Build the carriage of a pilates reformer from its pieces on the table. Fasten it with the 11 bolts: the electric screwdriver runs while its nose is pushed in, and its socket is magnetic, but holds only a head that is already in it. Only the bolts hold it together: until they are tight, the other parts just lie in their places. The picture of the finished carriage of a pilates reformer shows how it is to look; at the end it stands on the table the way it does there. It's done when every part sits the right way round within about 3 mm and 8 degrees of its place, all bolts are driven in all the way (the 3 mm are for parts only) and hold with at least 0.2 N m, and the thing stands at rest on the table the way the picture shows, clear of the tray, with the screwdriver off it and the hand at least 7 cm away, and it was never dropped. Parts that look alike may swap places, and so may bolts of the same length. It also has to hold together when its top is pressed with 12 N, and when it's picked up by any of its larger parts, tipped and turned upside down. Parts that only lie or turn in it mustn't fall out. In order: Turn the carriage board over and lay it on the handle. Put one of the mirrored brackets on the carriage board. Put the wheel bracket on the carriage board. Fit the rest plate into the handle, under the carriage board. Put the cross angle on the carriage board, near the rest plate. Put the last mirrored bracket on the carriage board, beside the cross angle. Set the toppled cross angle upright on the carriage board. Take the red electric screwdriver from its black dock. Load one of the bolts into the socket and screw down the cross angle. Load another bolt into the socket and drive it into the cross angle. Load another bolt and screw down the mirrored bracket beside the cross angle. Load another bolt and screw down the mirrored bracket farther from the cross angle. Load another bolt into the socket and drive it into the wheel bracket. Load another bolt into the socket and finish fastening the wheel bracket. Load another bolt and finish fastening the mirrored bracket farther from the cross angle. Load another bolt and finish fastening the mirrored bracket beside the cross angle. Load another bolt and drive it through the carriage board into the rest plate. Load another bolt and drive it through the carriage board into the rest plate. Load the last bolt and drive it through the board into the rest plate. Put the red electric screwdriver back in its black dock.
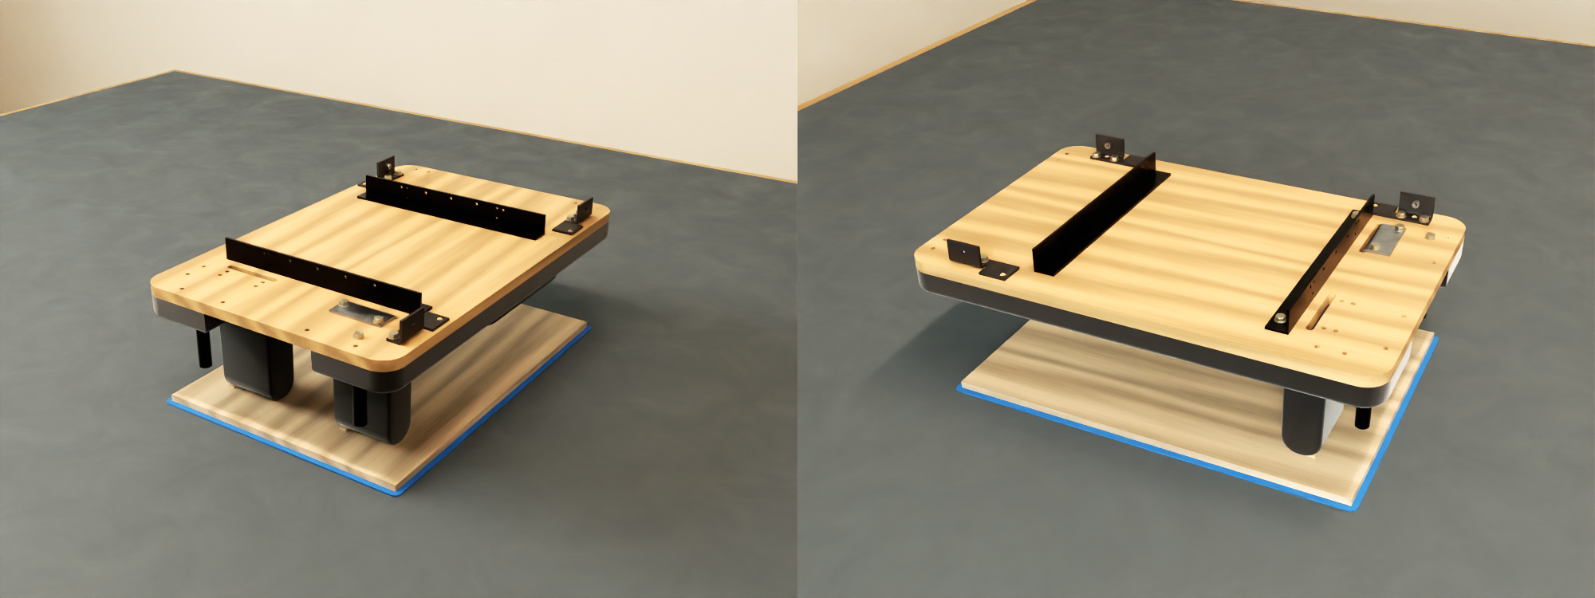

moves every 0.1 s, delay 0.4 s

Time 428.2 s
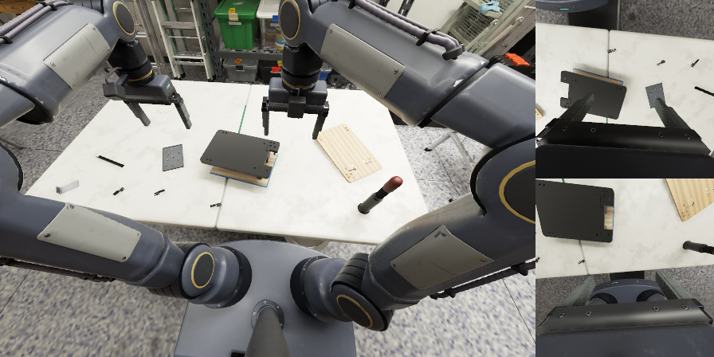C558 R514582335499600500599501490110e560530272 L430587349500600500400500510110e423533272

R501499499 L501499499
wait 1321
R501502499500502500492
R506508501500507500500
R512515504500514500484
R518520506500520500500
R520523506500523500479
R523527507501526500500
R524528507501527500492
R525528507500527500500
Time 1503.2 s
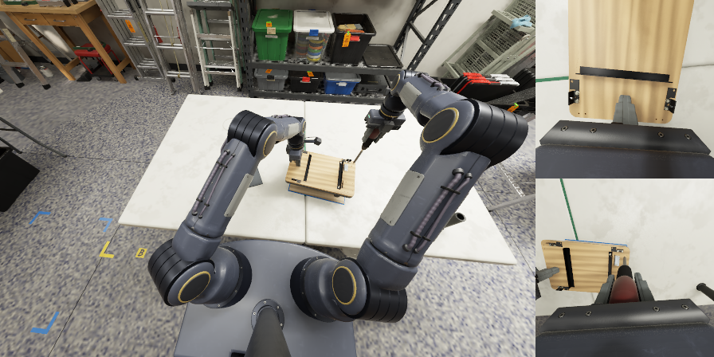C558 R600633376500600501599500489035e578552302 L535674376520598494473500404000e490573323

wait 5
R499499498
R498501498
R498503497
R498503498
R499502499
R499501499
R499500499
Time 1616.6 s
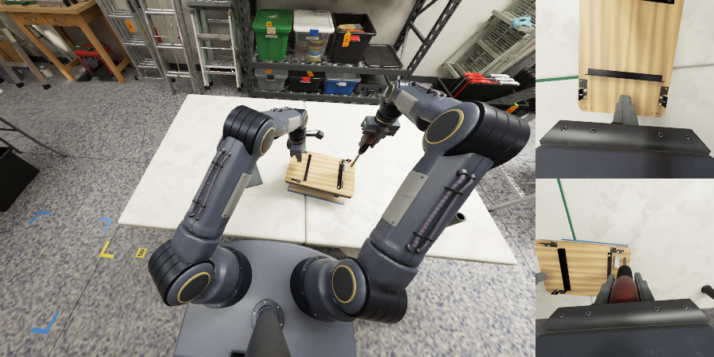C558 R599639375500600501599501489035e580553302 L535666376520598494473500404000e488569321

R498499499
hold
hold
R498498498
hold
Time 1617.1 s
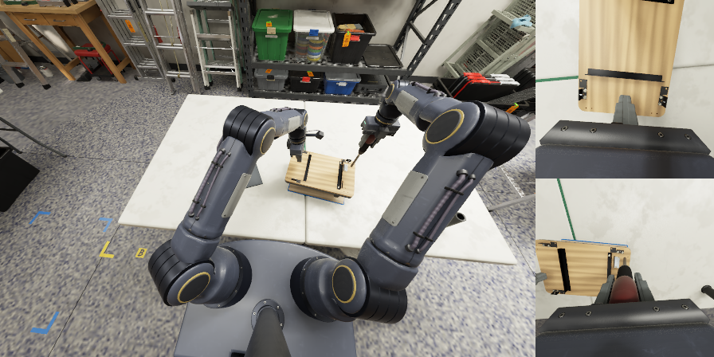C558 R599639375500600501599501489035e580553302 L535665376520598494473500404000e488569321

hold
hold
hold
hold
hold
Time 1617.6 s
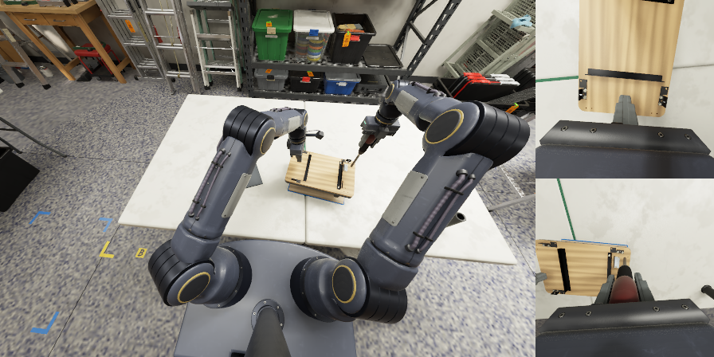C558 R599639375500600501599500489035e580553302 L535666376520598494473500404000e488569321

R499499498
hold
hold
R500500498500500502500
R508501495501500508500
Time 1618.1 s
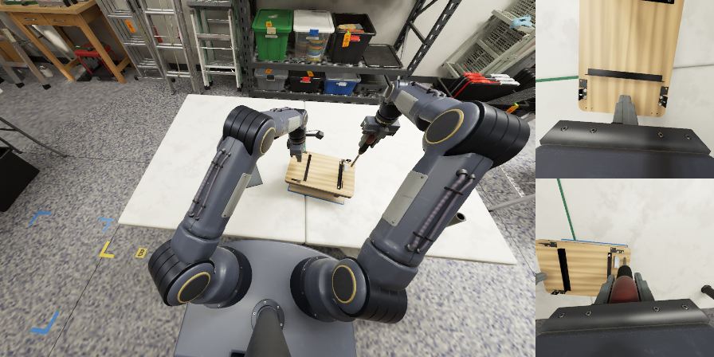C558 R599639375500600501599500489035e580553302 L535665376520598494473500404000e488569321

R518501493503500516500
R526503490505500522500
R527505489506500524500
R526507490506500523500
R523507492505500520500
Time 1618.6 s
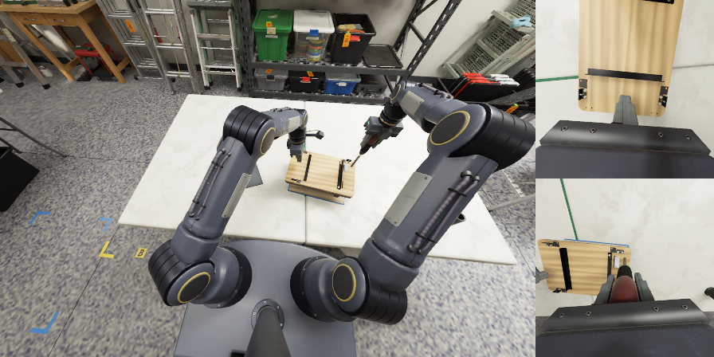C558 R602639374492600503599508489035e583554302 L536665376520598494473500404000e489569321

R514504495503500512500
R505498498502500505500
R498489500500500500500
R495483500499500497500
R492482501499500493500
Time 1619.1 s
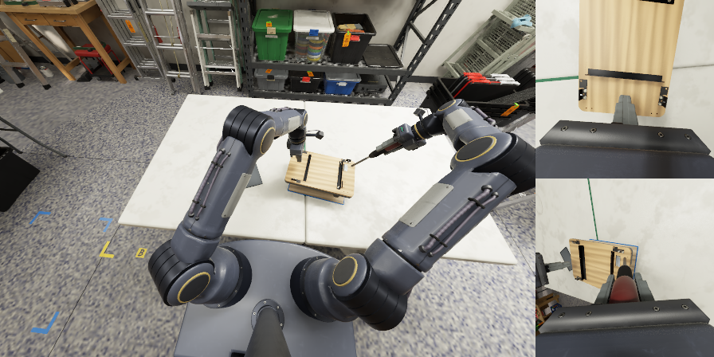C558 R617645369454588514588547492035e604568296 L537667375520598494473500404000e490571320

R489485501498500491500
R485485503497500489500
R482486505496500486500
R480487507495500483500
R479489507495500482500
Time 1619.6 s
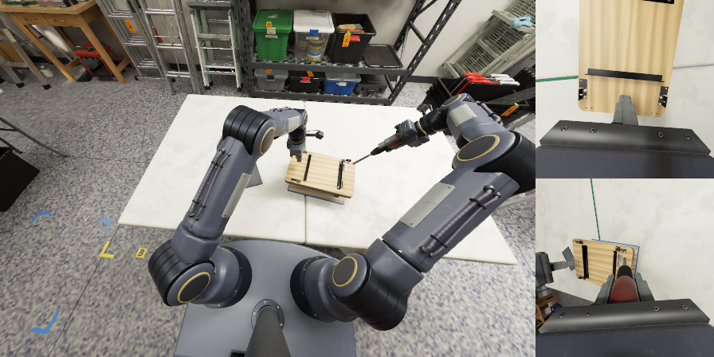C558 R616640369458590513590543492035e603567296 L537668375520598494473500404000e490571320

R479492507496500483500
R481495505496500485500
R485498503497499489500
R490500501498499493500
R495500500
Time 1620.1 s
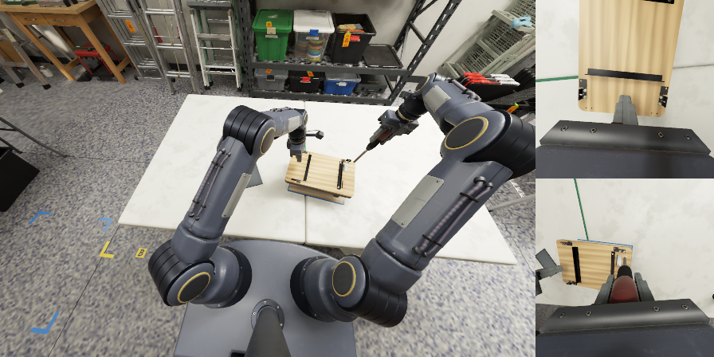C558 R606633374482598506598519490035e589555299 L535665376520598494473500404000e488569321

hold
hold
R498498499
R498498499500500499500
hold
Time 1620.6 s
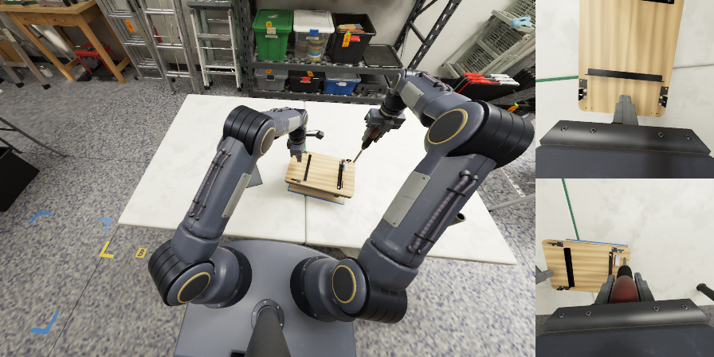C558 R600632376499600501599501490035e580553302 L536665376520598494473500404000e488569321

hold
hold
hold
hold
hold
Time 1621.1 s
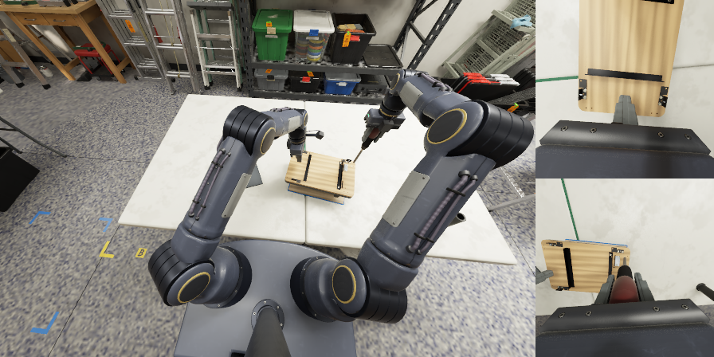C558 R600632376500600501599500490035e580552302 L535665376520598494473500404000e488569321

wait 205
R499501496 L498502499
R498505494 L498505499
R498506495 L498509499
R498505498 L499510500
R498504499 L500510500
R498504499 L500510500
R498503499 L500509499
R499502500 L499506499
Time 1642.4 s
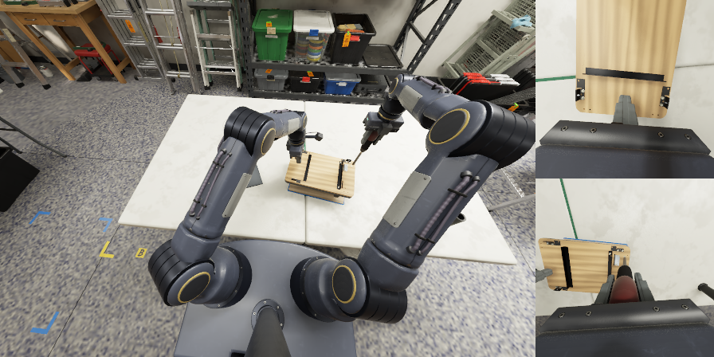C558 R599635375500600501599500490035e580552301 L535669376520598494473500404000e489570322

R499500500 L499502499
R499499499
hold
hold
hold
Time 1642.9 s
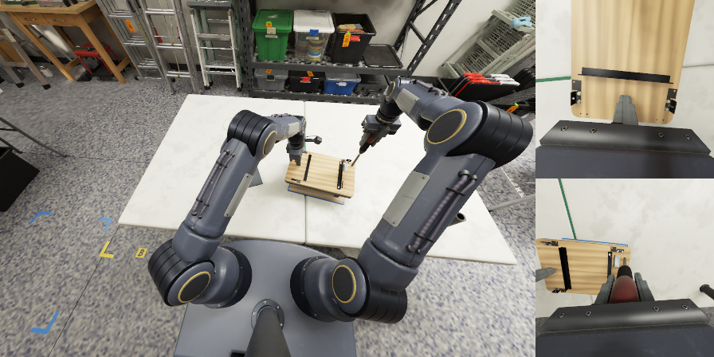C558 R599638375500600501599500490035e581553302 L535673377520598494473500404000e489573323

L499500499
hold
L499500499
L499500499
hold
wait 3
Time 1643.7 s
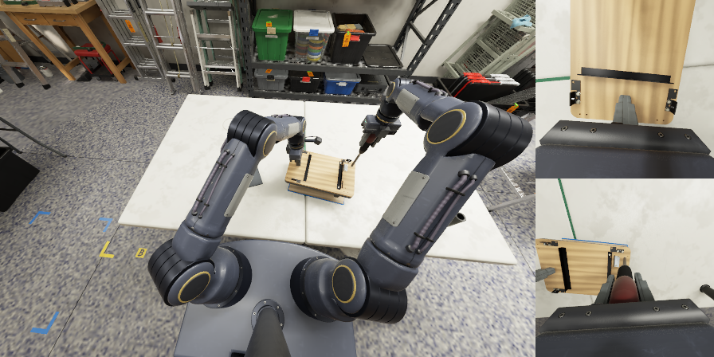C558 R599638375500600501599500490035e581553302 L535674377520598494473500404000e490573323

hold
hold
R499500499 L499500499
R499503500
R499505499 L499500499
R499504499
R499502498 L499500499
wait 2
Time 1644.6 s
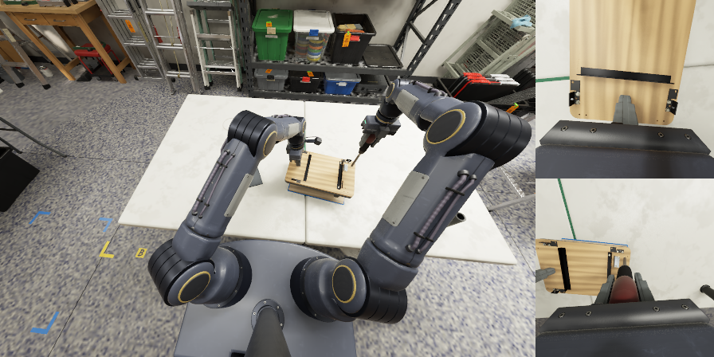C558 R599639375500600501599500490035e581553302 L536674377520598494473500404000e490573323

L499500499
hold
R499503499
hold
L499500499
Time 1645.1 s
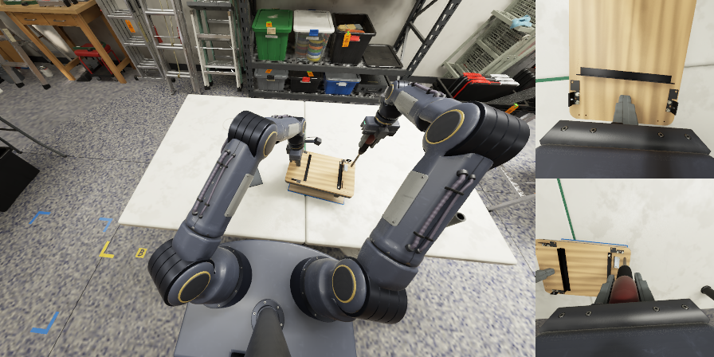C558 R599640375500600501599500490035e581554303 L536674377520598494473500404000e490574324

R498503499
hold
R498503498
R499503498 L499501499
hold
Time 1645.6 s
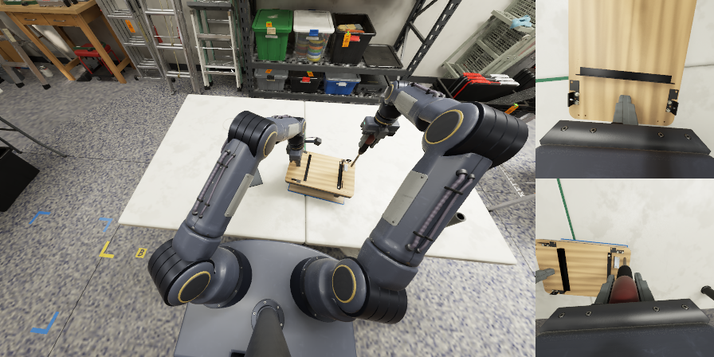C558 R599640375500600501599500490035e581554303 L536675377520598494473500404000e490574324

R499504499
L499500500
hold
R499503499
hold
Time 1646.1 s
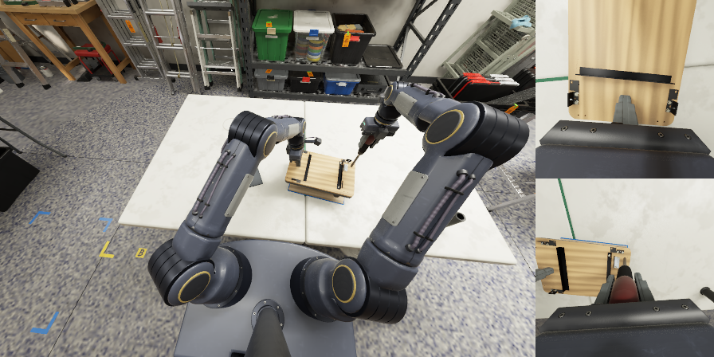C558 R599640375500600501600500491035e581554303 L536675377520598494473500404000e490574324

R499504499
hold
hold
hold
hold
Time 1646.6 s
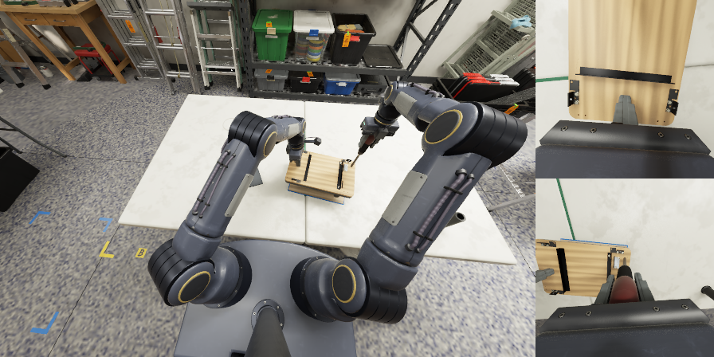C558 R599640376500600501599500490035e581554303 L536675377520598494473500404000e490574324

hold
hold
hold
L499500499
hold
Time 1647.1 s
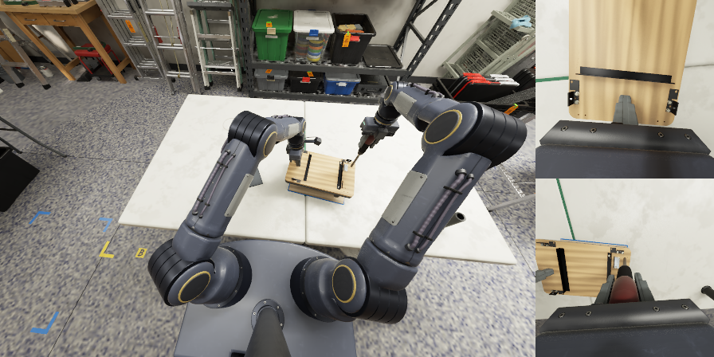C558 R599640376500600501599500490035e581554303 L536674377520598494473500404000e490574324

hold
hold
hold
hold
hold
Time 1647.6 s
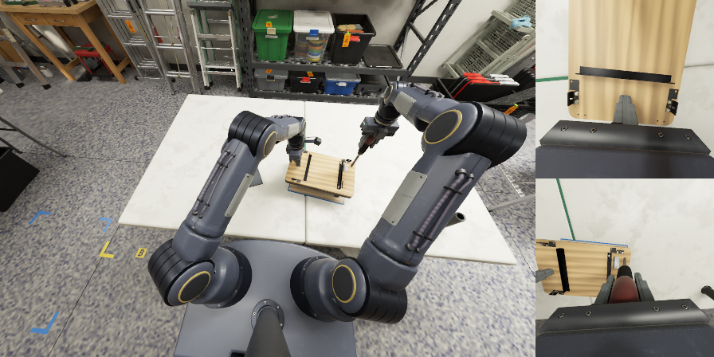C558 R599640376500600501599500490035e581554303 L536674377520598494473500404000e490574324

hold
hold
hold
hold
hold
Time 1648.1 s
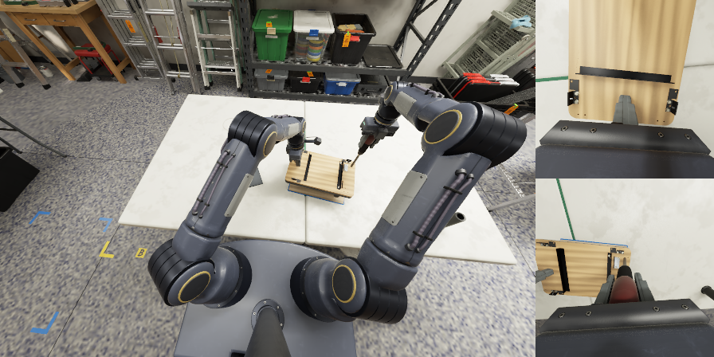C558 R599640376500600501599500490035e581554303 L536674377520598494473500404000e490574324

L500500499
hold
hold
hold
hold
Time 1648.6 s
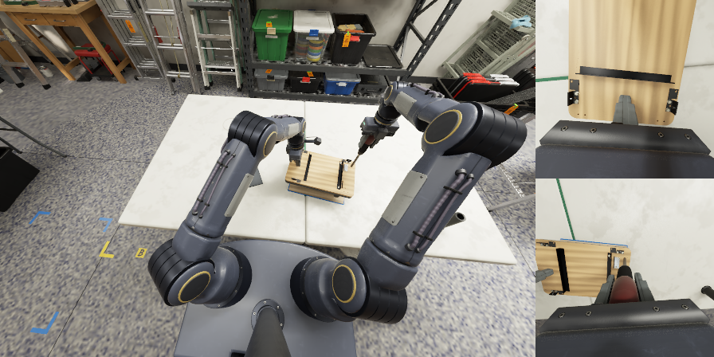C558 R599640376500600501599500490035e581554303 L536674377520598494473500404000e490574324

hold
L499500499
hold
hold
hold
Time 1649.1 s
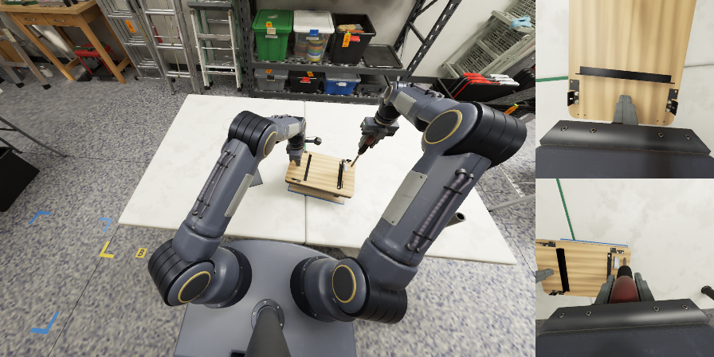C558 R599640376500600501599500490035e581554303 L536674377520598494473500404000e490574324

hold
hold
hold
hold
hold
